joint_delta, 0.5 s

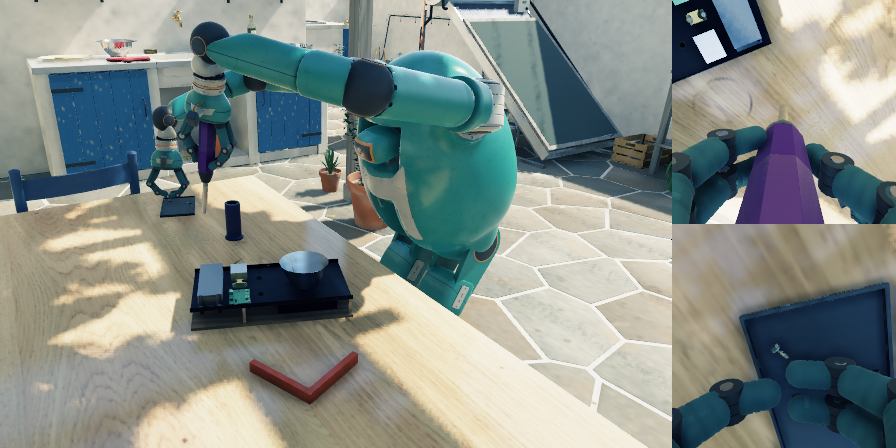R joints 76 82 -75 70 100 -65 -147, 534 -515 24, 7 2 -100, -88 48 -5, 3, tips 0 -11 129, 12 9 130, -12 10 130. L joints 117 40 -70 71 -75 87 14, 569 -5 279, 4 -25 -97, 71 -67 20, 23, tips 0 20 145, 12 -20 146, -12 -19 146. Torso joints 428. Base. Camera 892 1031 590, -48 -78 -39, -86 52 1

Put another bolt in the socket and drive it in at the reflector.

R477487502484501521472501t500500500i500500500m500500500 L501501500500501501500485t500486495i500510497m500513495 B500500500
